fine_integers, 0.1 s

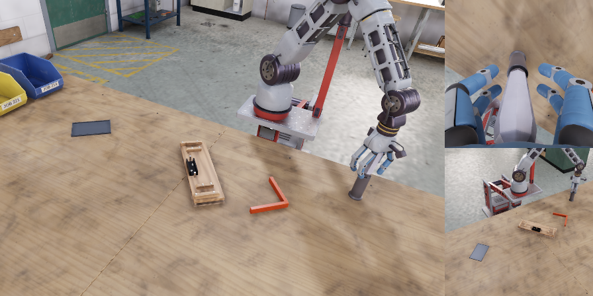R 606 418 124, 0 -1 -100, 71 -71 1, 59, tips 18 -37 147, 18 37 147, -18 37 147, -18 -37 147. Base. Camera 1562 265 764, -75 -28 -59, -42 91 9
60586,41846,12370,28909,11968,-12,5877,1834,-3738,14662,1842,3739,14654,-1842,3739,14660,-1842,-3706,14700,0,0,0

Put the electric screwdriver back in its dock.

60691,41773,13708,28913,11964,-5,5824,1830,-3713,14659,1842,3750,14673,-1842,3702,14656,-1842,-3764,14619,-1,-11,-1
